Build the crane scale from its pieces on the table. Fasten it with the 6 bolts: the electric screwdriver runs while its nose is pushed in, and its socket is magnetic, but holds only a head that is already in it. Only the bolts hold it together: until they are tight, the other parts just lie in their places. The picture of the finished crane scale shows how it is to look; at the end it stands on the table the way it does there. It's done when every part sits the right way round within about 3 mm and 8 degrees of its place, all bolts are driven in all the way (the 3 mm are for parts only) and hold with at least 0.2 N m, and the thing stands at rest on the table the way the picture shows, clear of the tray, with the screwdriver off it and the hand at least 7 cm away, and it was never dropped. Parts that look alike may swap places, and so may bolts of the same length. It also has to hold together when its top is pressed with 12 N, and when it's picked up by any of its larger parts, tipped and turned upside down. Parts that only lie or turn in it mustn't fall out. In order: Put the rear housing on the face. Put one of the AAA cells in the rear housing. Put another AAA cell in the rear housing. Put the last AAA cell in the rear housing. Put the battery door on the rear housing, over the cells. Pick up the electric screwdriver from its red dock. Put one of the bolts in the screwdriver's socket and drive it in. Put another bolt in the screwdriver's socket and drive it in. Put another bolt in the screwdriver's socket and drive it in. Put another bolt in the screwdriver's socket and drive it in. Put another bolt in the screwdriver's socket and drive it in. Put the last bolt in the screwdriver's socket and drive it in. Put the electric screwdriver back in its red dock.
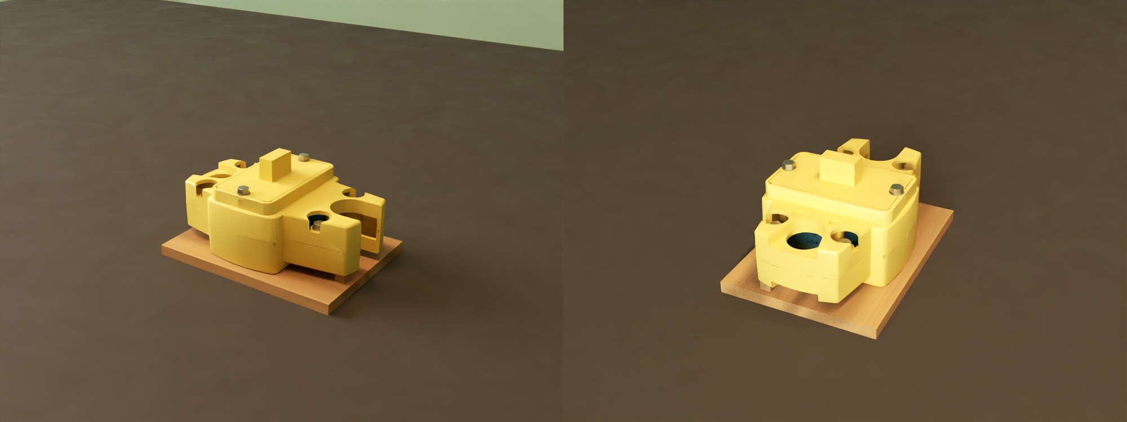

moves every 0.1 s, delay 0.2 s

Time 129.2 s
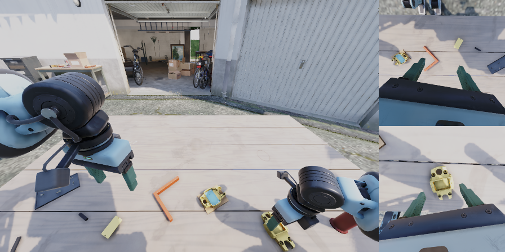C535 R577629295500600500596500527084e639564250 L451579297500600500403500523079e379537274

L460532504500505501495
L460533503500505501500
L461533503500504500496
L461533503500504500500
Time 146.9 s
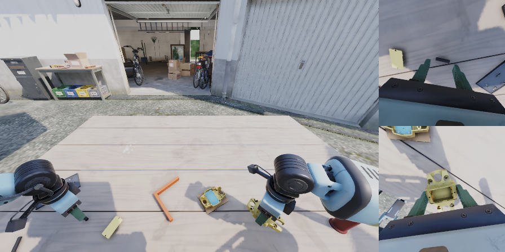C535 R559622302500600500559500581068e628565267 L399631302500600499409500542055e358555240

R467498512500465500500
R467501512501465500500e474500526
R467503512501464501500
R469505511500466500500
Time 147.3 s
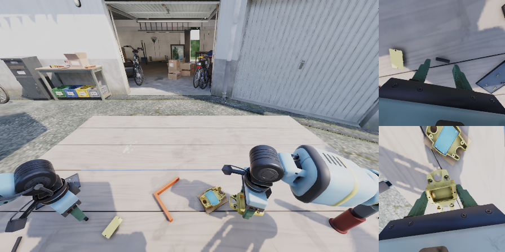C535 R545621307500600500509500600068e617566279 L399630302500600499409500542055e358555240

R470508511500468500500
R475513509500473500500
R482515506500480501500
R490514503501488501500
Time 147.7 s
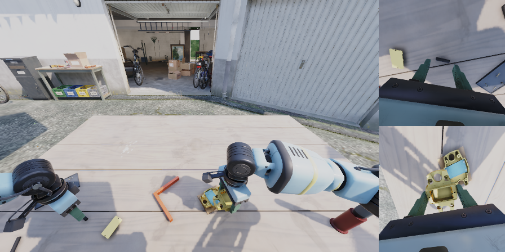C535 R532624311500600500462500593068e605568287 L399630301500600500409500542055e358555239

R496511501501495500500
R498506500
hold
hold
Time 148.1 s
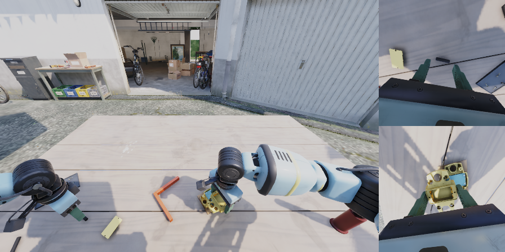C535 R529629312500600501452499588068e602570288 L399630301500600500409500542055e357555239

hold
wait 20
R499501502499499501500
R495502507498499502500
R491503512498500504500
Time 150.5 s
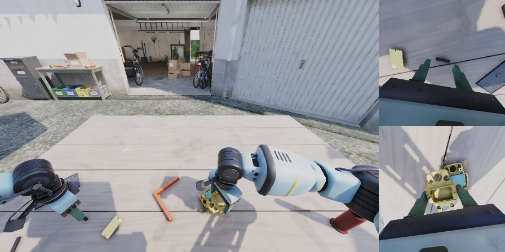C535 R529629312499600500452500588068e602570288 L399630301500600500409500542055e357555240

R487505517497500506500
R487507517497500506500
R492507511498500504500
R496506505e497500502
